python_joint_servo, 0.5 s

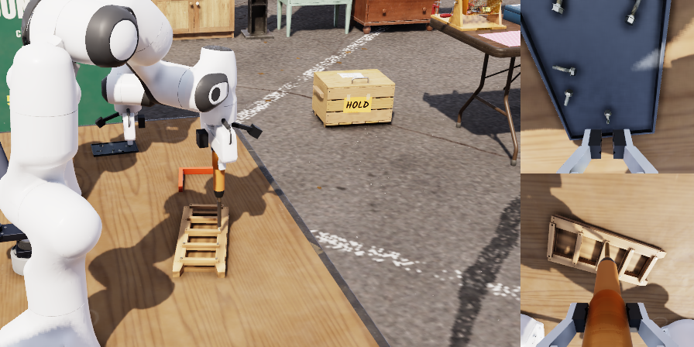R joints 28 5 14 128 -2 46 41, 461 -2 233, 1 0 -100, 5 -100 0, 34. L joints -32 19 -12 154 27 9 -75, 309 662 31, 0 0 -100, 9 100 0, 10. Camera 110 -1511 940, 26 86 -43, 96 -28 2
right.servo_j([0.481, 0.092, 0.250, 2.233, -0.036, 0.811, 0.709])
right.gripper.move(0.034)
left.servo_j([-0.555, 0.326, -0.215, 2.693, 0.473, 0.151, -1.317])
left.gripper.move(0.010)

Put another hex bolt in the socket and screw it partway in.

right.servo_j([0.481, 0.091, 0.250, 2.232, -0.034, 0.814, 0.707])
right.gripper.move(0.000)
left.servo_j([-0.750, 0.313, -0.082, 2.710, 0.196, 0.127, -1.112])
